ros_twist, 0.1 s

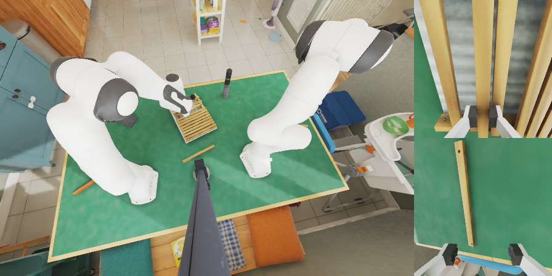R 261 -737 71, -37 12 -92, 88 -29 -39, 70. L 464 47 61, 0 -1 -100, -96 -27 0, 14. Camera -105 -11 887, 35 -7 -93, -21 -98 0

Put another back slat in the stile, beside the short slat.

right_twist: {linear: {x: 0.000, y: 0.000, z: 0.000}, angular: {x: 0.00, y: 0.00, z: 0.00}}
right_gripper: {position: 0.070}
left_twist: {linear: {x: 0.003, y: -0.001, z: -0.009}, angular: {x: 0.00, y: 0.00, z: 0.00}}
left_gripper: {position: 0.000}
